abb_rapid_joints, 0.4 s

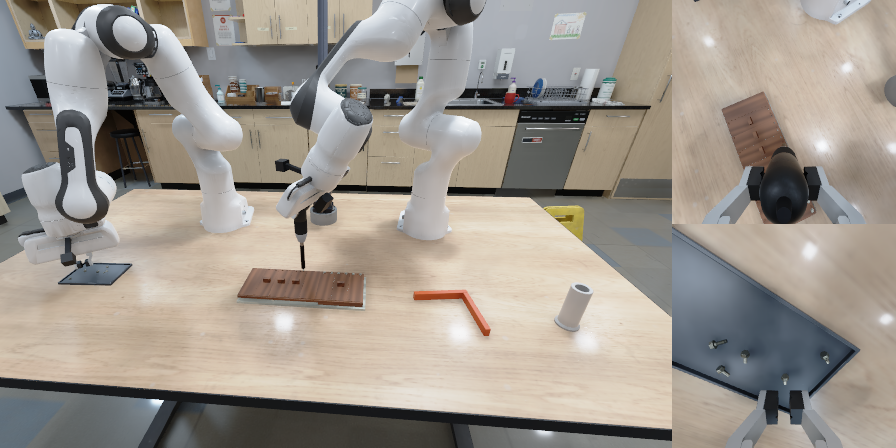R joints -24 22 -13 148 26 11 84, 370 -646 27, 0 0 -100, 56 -83 0, 9. L joints 44 -3 1 145 53 39 -113, 359 -8 209, -22 -48 -85, -91 42 0, 33. Camera 1050 144 532, -88 -8 -46, -9 100 -1
T_ROB_R: MoveAbsJ [-24.1,22.1,-13.1,148.5,26.4,11.2,83.5], vmax, fine, tool0;
T_ROB_R: g_MoveTo 9.4;
T_ROB_L: MoveAbsJ [43.6,-3.0,1.4,145.0,53.2,38.8,-112.5], vmax, fine, tool0;
T_ROB_L: g_MoveTo 33.0;

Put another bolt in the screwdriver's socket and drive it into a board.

T_ROB_R: MoveAbsJ [-25.4,23.8,-11.5,147.8,27.7,10.1,82.7], vmax, fine, tool0;
T_ROB_R: g_MoveTo 9.7;
T_ROB_L: MoveAbsJ [43.6,-2.5,1.5,145.1,53.8,38.4,-113.3], vmax, fine, tool0;
T_ROB_L: g_MoveTo 1.4;
